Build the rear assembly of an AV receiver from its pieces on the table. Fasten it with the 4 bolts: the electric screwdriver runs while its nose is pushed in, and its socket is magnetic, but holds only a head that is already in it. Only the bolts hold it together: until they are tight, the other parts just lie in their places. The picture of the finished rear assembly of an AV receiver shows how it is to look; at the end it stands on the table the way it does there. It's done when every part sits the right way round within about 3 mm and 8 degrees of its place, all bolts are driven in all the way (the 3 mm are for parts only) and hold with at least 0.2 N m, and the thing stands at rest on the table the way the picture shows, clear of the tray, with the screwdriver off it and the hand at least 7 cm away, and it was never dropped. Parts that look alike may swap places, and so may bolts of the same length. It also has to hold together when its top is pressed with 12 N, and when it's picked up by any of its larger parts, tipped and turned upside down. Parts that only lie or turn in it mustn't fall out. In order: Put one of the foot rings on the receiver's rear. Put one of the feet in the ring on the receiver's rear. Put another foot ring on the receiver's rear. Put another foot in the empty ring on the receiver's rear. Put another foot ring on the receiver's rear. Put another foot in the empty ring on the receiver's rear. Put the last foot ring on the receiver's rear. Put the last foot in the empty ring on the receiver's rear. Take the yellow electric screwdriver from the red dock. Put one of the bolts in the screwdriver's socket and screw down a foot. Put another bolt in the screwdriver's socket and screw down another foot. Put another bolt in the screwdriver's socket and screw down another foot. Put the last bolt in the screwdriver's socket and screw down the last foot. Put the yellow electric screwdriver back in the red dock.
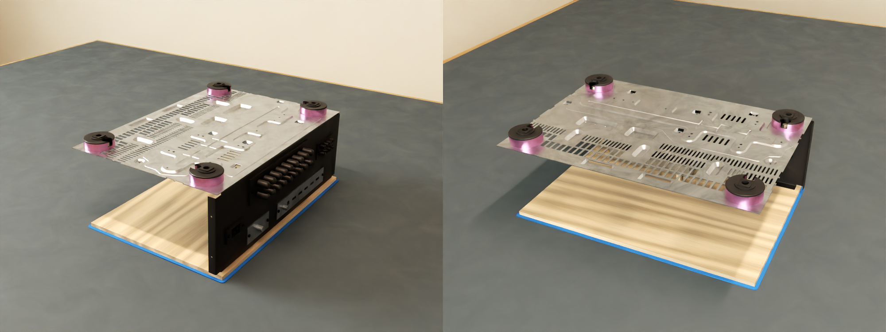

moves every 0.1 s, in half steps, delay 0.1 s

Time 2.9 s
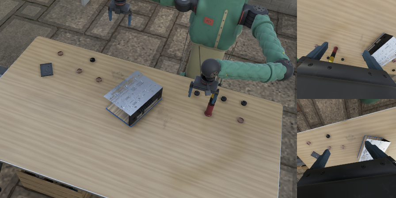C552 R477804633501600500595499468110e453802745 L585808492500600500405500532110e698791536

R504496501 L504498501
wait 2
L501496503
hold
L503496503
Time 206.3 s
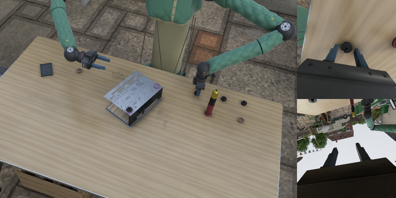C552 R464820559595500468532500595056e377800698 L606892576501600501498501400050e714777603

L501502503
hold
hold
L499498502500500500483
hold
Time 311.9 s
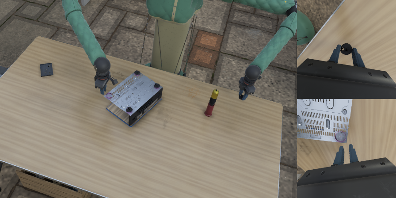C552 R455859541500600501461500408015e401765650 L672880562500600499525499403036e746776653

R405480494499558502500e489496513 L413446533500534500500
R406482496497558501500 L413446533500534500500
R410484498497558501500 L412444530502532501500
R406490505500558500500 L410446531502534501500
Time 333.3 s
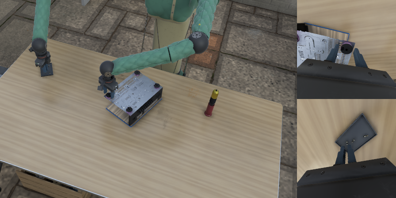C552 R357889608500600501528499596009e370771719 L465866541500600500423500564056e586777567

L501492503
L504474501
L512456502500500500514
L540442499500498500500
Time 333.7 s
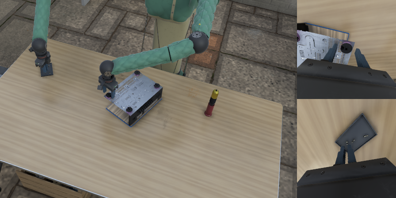C552 R357889608500600501528499596009e370771719 L465864542500600500423500564056e586776567

L568436499500496500500
L588434495500494500500
L594440497500492500500e575468491
L595442500500492500500
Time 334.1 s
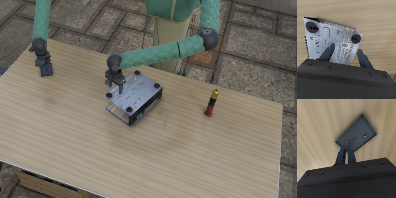C552 R357889608500600501528499596009e370771719 L477852541500600500422500562070e600768564

L592442503502494501500
L595444500502492501500
L598448497500492500500
L604454497501492498500e580478507
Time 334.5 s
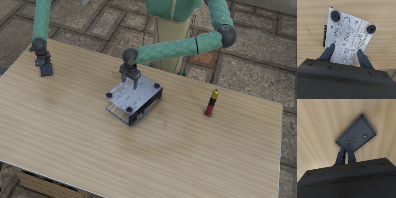C552 R357889608500600501528499596009e370771719 L497840541499600500418500558070e621760564

L606462499501492498500
L603472500502494501500
L604478498502494501500
L608488500501492498500e578498517
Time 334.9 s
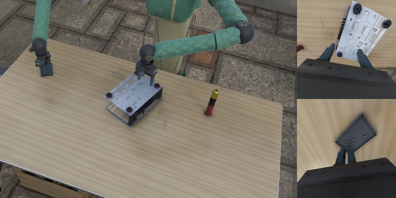C552 R357889608500600501528499596009e369772720 L519832540499600500415500553070e643755566

L609492500501492498500
L608494500500492500500
L608496498500494500500e579506528
L609496496500494500500
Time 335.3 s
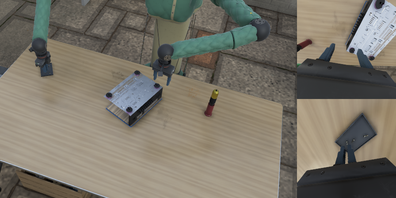C552 R357889608500600501528499596009e370772719 L542830539500600500412500548070e664755572

L611498495500492500500
L611500497501492498500e575510535
L610500498501494498500
L610498498500494500500
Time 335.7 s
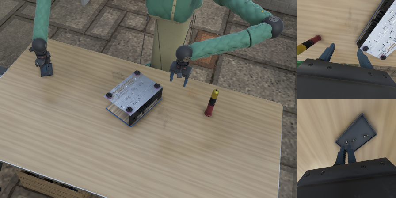C552 R357889608500600501528499596009e370772719 L565830538500600499410500544070e684756581

L608498498500492500500e569512546
L609494496500492500500
L608494498500494500500
L608496498500492500500e560510549
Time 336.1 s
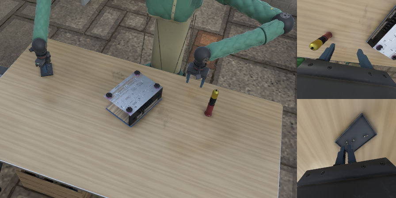C552 R357889608500600501528499596009e370772719 L589830537500600499408500539070e702758593

L609500500501492498500
L606502499501494498500
L594506497500494500500
L563516495
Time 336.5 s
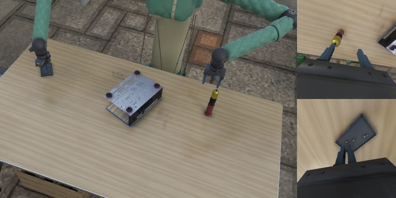C552 R357889608500600501528499596009e370771718 L611830537500600499406500534070e717760606

L524526497
L504518499
hold
hold
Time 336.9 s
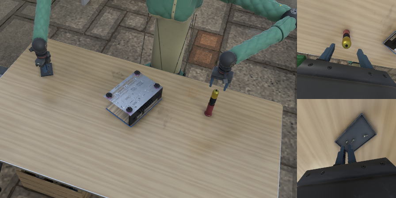C552 R357889608500600501528499596009e370771718 L620835536500600499405500532070e721763611

hold
hold
hold
hold
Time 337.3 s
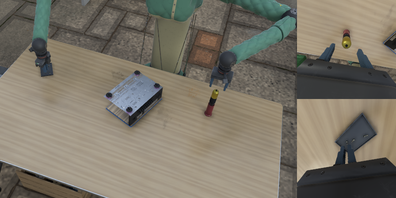C552 R357889608500600501528499596009e370771718 L620835536500600499405500532070e722763611

hold
hold
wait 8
L502500501
L502510501
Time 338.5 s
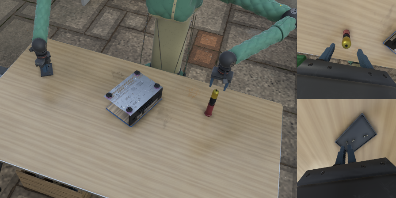C552 R357889608500600501528499596009e370771718 L619835536500600499405500532070e721763611

L501526503502500501480
L501546503e485506482
L501562504500498500500
L501564504
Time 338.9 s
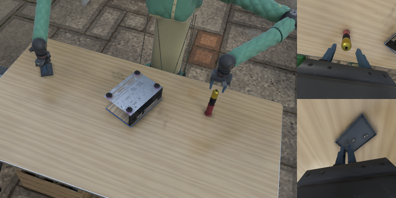C552 R357889608500600501528499596009e370771718 L619841536500600500405500533051e721764610

L503560503
L503550503
L503538503
L502520501
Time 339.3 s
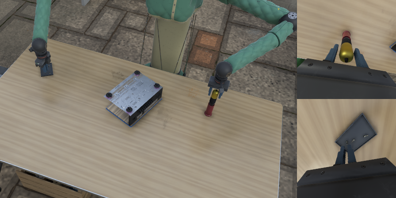C552 R357889608500600501528499596009e370771719 L619854536500600500405500532050e720767608

hold
L501498503
L501498503500500500460
L502498501500500500460
L502498501500500500460
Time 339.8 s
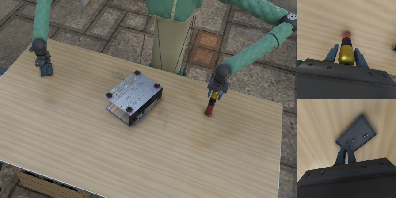C552 R357889608500600501528499596009e370771719 L619857536500600500405500532050e719768608

L501498503500500500460
hold
hold
hold
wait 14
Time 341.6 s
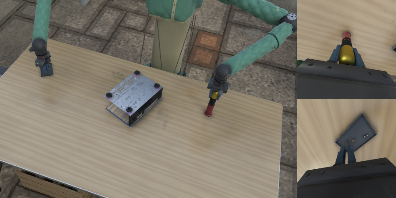C552 R357889608500600501528499596009e370771719 L620857536500600500405500532037e719768608

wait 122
R501502503
R501506503
R501508503
R501508503
R501508503500498500500
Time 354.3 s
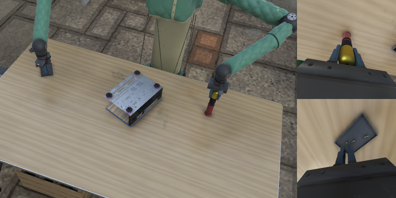C552 R357890608500600501528499596009e370772718 L620857536500600500405500532037e719768608

R502506501
R501506503
R503508503
R503510503
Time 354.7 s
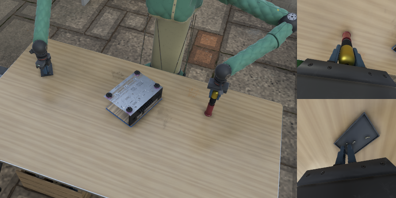C552 R357893608500600501528499596009e370773717 L620857536500600500405500532037e719768608

R501506503
R501502503
R501502503
R501496503 L501498503500500500500
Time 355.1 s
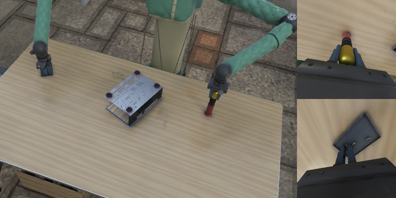C552 R358895608500600501528499596009e370774717 L620857536500600500405500532037e719768608

hold
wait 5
R502496501500500500497
hold
hold
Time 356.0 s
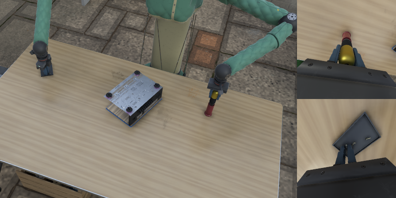C552 R358895608500600501528499596009e370774717 L620857536500600499405500532037e719768608

R501496503498500499497
hold
hold
R502496501500500500508
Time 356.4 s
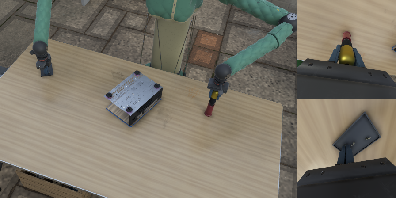C552 R358895609501600500528500596002e370774717 L620857536500600499405500532037e719768608

hold
hold
R501496503500500500508
hold
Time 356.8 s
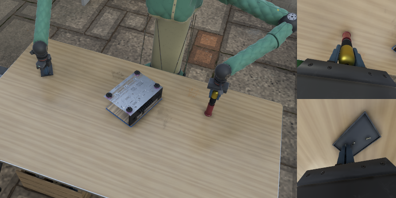C552 R358895609501600500528499596002e370774717 L620857536500600499405500532037e719768608

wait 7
L501496503
R501482503 L501482503
R504462501 L503460503
R518454496492486499500 L504428501
R536460487482470496500 L503408499
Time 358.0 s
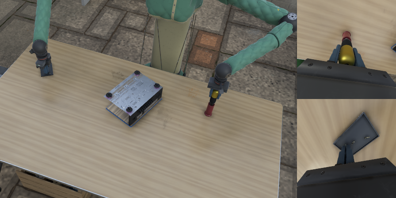C552 R358891608501600500528499596002e370773719 L620854536500600500405500532037e720768609

R547470480475460494500 L499396497
R554478476471454492500 L496400501e492472493
R557482475469452492500e498508512 L478412503
R559484475469452492500 L455426508
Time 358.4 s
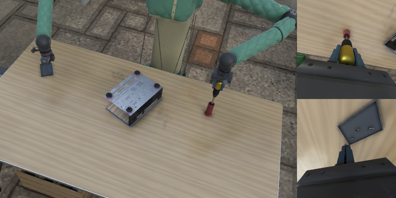C552 R367885604506599484500516599002e369773726 L620834536500600500405500532037e721763611

R559482473468452494500 L428450514
R558484477470452494500 L410478519
R558482477468452494500 L401490520e433484436
R558478477465454497500 L397488519
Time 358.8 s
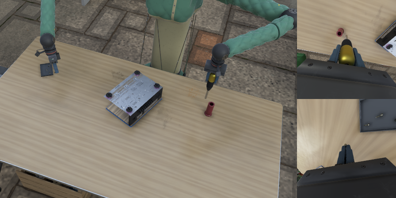C552 R379882598519593467467537587002e368775731 L605824538500600500405500532037e714759603

R556480478463458503500 L401486520499500502500
R556480478460462508500 L402488522e425486440
R558478477456462511500 L403490521
R557478479456464511500 L405490519
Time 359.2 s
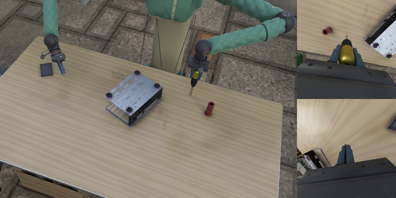C552 R391878592531582452442557559002e369777734 L583822542500600500405500532037e700755591

R559480480457464509500 L405492521e414490446
R558476477454462510500 L400490522
R558476477456464511500 L400488522
R559476480457464509500 L398486521e401490455
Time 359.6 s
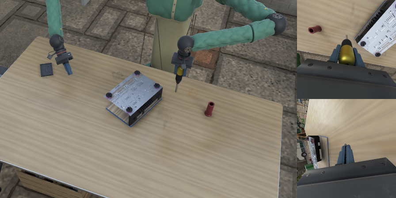C552 R403874587540567437426564520002e369782736 L561821547500600500405500532037e683752581

R562476478453468514500 L398484521
R560478478449476519500e508558494 L402486522
R556474478449482521500e509550490 L406486522
R553476480451484520500e511558491 L411490521
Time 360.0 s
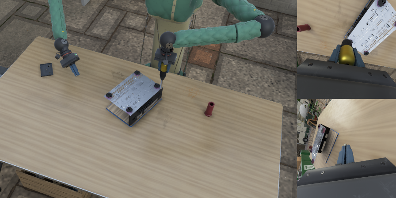C552 R415870581549549428419556482002e370793737 L539819551500600500405500531037e663750572

R551478479451486520500e516570490 L412492519
R551480481451486520500e520578492 L409492521
R554478484451484522500e524582491 L402488522
R556478485451484520500e527588488 L403488521
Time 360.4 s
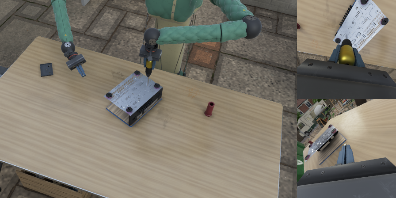C552 R426865577552529420416532457002e373805738 L518818555500600500405500532037e644748567

R551478487456486517500 L403486519
R539482490464490513500 L401486518e391502493
R525484494475492511500 L400484522
R513492498 L401486524
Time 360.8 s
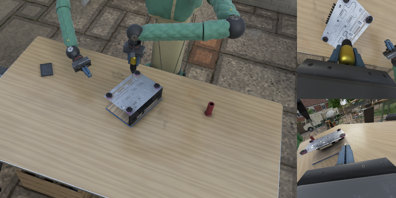C552 R435861573557511419418505443002e378820738 L497816559500600500405500532037e623747565

R506494500 L401488524
L405490521e392506509
L405488521
L403488521
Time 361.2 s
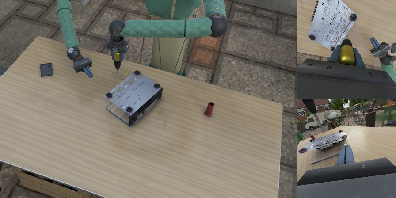C552 R437861573559508419419501441002e379823738 L474815564500600500405500532037e601746566

L401490520
L403488519
L407488520e392510534
L412488517
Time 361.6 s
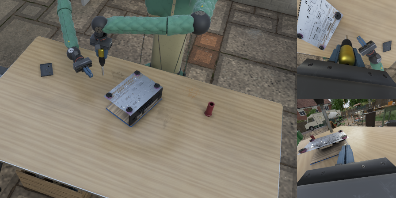C552 R437861573559508419419501441002e379822738 L452814568500600500405500532037e579747571

L430494515
L459508510
L484514503
L500506500
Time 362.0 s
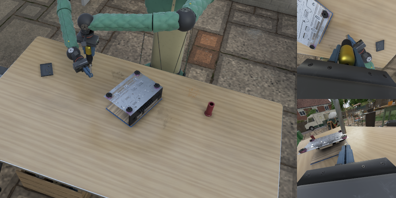C552 R437861573559508419419501441002e379823737 L436814571500600500405500532037e564748577

L504496501
hold
hold
hold
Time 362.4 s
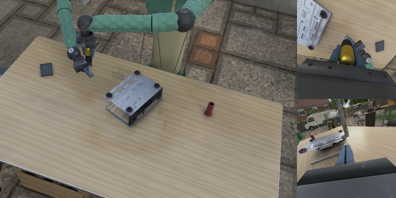C552 R437861573559508419419501441002e379823737 L436816571500600500405500532037e563749577

hold
hold
hold
hold
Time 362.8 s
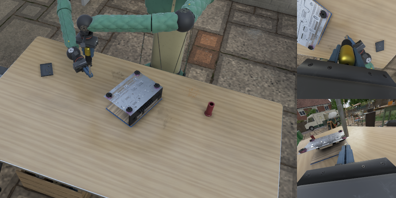C552 R437861573559508419419501441002e379823738 L436816571500600500405500532037e563749577

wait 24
L506502508
L507510517
L506514519
L506512513
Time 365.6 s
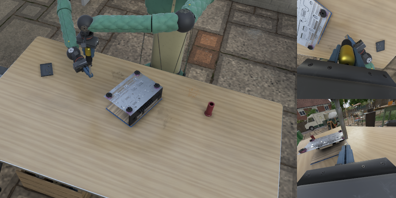C552 R437861573559508419419501441002e379823737 L436817573500600500405500532037e564750576

L504510506
L503506503
L502506501
L502508501
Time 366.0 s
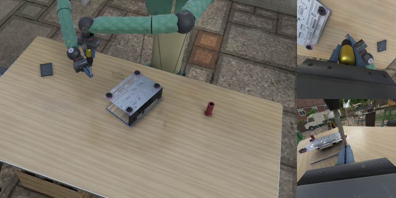C552 R437861573559509419419501441002e379823737 L437821574500600500405500532037e564751576

R504492501498500499508 L504510501
L504510501
L504508501
hold
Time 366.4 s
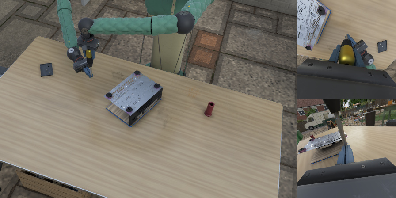C552 R437861573558509419419501441003e379823738 L437822574500600500405500531036e563752576

hold
hold
L501498503
R502492501 L501490503499502502500
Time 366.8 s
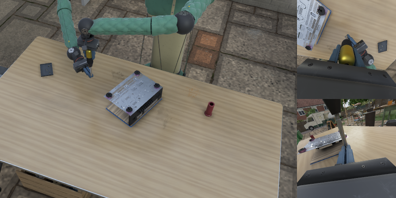C552 R437861573558509419419501442003e379823738 L437823574500600500405500531037e563753576

L503490503
L504494501
hold
hold
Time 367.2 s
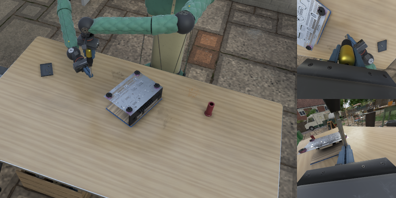C552 R437861573559508419419500441002e379823737 L437821574500600500405500532037e564752576

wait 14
R503496503500500500515
R503496503500500500506
hold
R502494501
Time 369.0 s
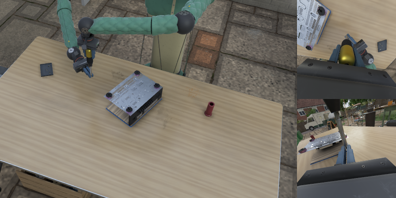C552 R437861573559508419419501441006e379823738 L437821574500600500405500532037e564752576

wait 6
L502492501
L502484501
L503478503
L503476503
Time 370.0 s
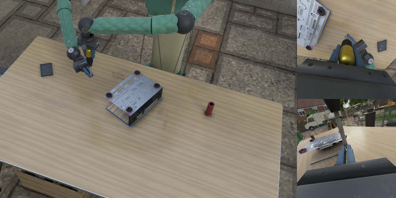C552 R437861573559508419419501441006e379823737 L437821574500600500405500532037e564752576

L503480503
hold
hold
hold
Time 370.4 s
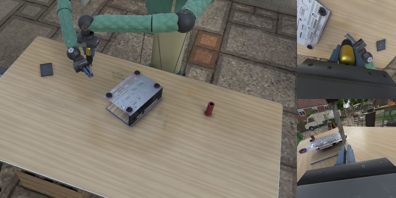C552 R437861573559508419419501441006e379823738 L437818574500600500405500532037e564750576

hold
hold
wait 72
R494496511 L511494493
R483496526500500500506 L523496480
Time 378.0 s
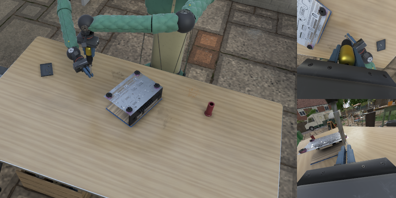C552 R437861573559508419419501441006e379823738 L437818574500600500405500532037e564750576

R470498532510504495500 L542498463
R465502529528508484500 L557498449
R461504523542512476500 L565498437e539510483
R458510520549514474500e477430492 L568500428
